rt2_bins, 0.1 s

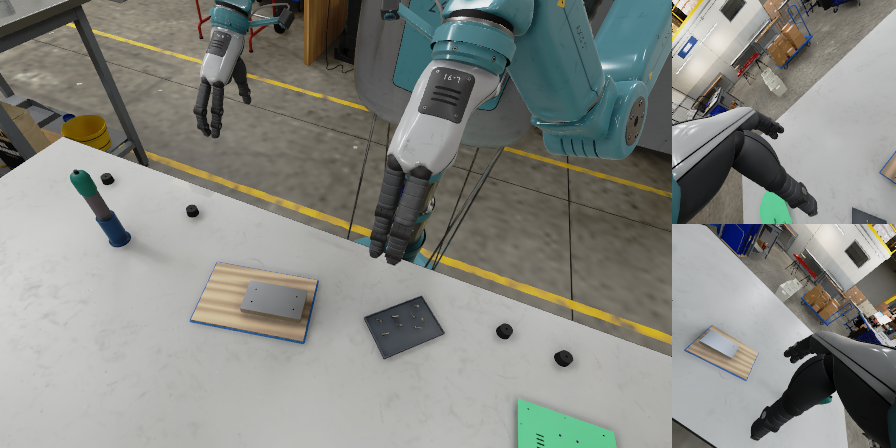R 308 -352 1092, 0 0 -100, 100 0 0, 96, tips 15 -12 123, 21 106 124, 4 106 125. L 524 9 1224, 0 0 -100, -100 0 0, 96, tips 15 12 123, 21 -106 124, 4 -106 125. Base. Camera 785 24 1490, -61 -19 -77, -37 93 7

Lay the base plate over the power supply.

0 128 128 126 128 128 128 0 128 128 128 128 128 128 128 128 128 128 128 126 128 128 128 0 128 128 128 128 128 128 128 128 128 128 128 128
